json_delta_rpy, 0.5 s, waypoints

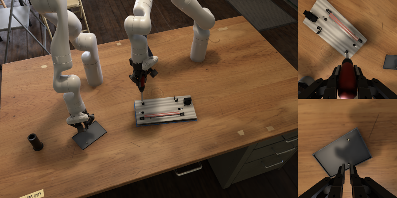R 398 -443 54, 0 2 -100, -8 -100 -2, 11. L 329 -125 204, 2 1 -100, 50 -87 0, 32. Camera 1155 -357 1109, -60 20 -77, 31 95 0

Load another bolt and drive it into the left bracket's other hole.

{"right": {"position": {"x": -0.7, "y": -1.7, "z": -3.0}, "rotation": {"roll": -1.1, "pitch": -0.2, "yaw": -1.0}}, "left": {"position": {"x": 0.2, "y": -0.1, "z": 0.7}, "grip": 0.00}}
